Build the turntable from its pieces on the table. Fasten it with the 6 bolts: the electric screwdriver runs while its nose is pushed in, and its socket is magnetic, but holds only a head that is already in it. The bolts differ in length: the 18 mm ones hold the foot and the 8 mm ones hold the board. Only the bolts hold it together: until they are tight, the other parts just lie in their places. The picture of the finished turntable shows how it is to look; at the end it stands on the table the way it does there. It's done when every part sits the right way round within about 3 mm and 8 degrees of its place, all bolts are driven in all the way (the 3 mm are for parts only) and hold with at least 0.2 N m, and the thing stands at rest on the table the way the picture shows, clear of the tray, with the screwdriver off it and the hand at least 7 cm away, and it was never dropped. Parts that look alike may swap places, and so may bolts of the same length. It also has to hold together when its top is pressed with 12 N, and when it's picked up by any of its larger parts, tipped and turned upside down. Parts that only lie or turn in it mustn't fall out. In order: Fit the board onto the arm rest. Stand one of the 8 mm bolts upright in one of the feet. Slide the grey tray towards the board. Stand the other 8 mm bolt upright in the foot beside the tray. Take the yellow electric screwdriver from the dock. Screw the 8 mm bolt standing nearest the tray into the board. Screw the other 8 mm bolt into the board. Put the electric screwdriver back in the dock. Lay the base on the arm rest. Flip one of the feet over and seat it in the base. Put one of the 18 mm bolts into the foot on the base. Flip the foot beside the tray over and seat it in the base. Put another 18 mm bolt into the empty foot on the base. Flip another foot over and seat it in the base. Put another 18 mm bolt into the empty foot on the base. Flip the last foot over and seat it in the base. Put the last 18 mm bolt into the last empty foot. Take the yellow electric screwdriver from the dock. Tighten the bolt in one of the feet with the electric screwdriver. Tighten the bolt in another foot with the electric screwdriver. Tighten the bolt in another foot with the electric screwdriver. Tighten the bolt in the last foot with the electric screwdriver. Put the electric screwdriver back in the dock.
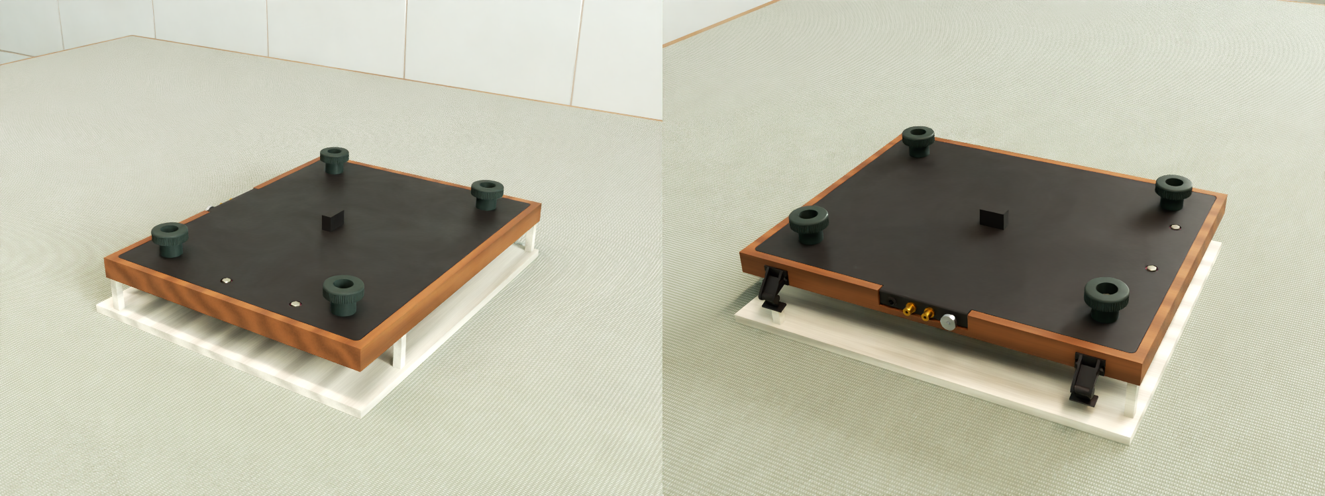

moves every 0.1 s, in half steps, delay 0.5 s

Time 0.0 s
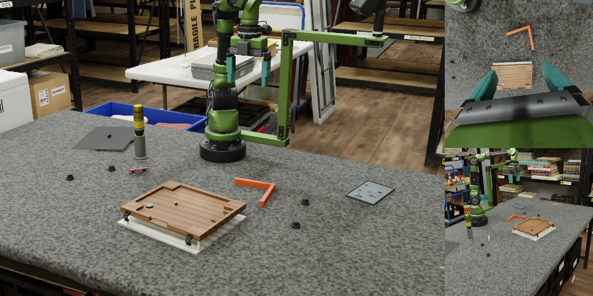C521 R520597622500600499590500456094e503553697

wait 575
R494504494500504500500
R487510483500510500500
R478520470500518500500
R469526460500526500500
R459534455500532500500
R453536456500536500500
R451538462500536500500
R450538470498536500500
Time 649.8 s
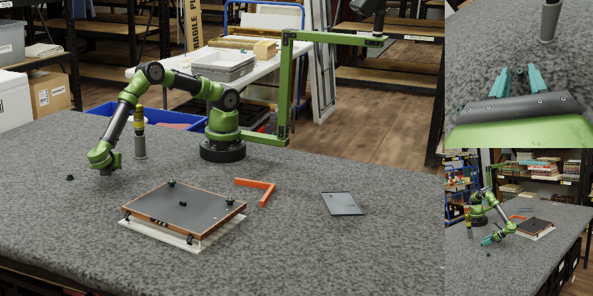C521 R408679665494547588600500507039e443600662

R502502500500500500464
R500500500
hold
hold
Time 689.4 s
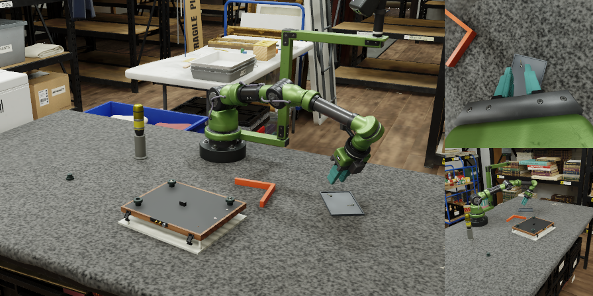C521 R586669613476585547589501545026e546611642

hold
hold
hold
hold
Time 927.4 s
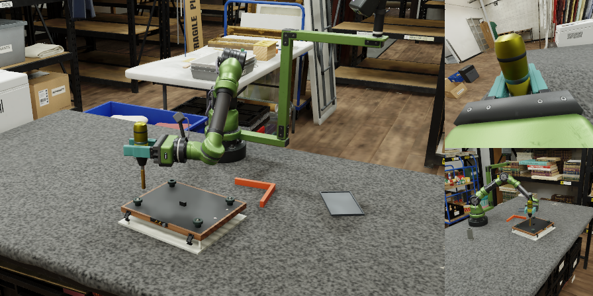C521 R436632585401500513513500599041e508586639

R502502500
hold
hold
hold
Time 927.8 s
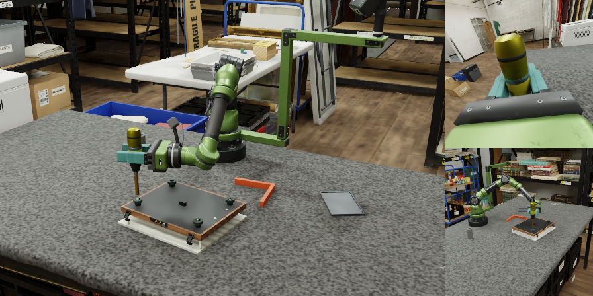C521 R434635581401500510510500599041e506590636

hold
hold
hold
hold
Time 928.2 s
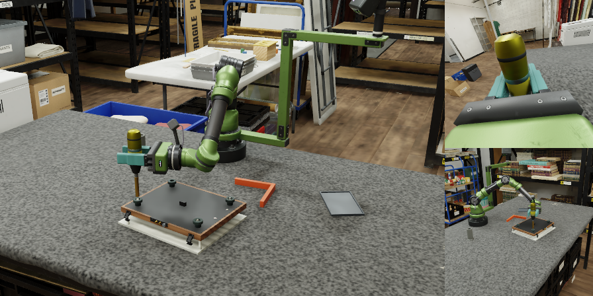C521 R434635581401500510510500599041e506590636

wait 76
R500500500
R498504498
R498506498
R500506500
R500504500
R500504500502500500500
R502504500
R502504502
hold
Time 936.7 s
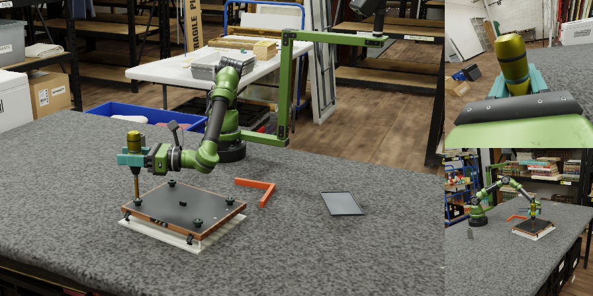C521 R434637580401500510510501599041e506591636

hold
R500506502
R500508502
R502510502
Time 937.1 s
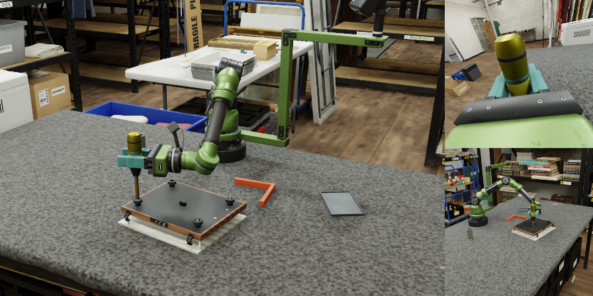C521 R434637580401500510510500599041e507592635

R502512502
hold
R500508500
hold
hold
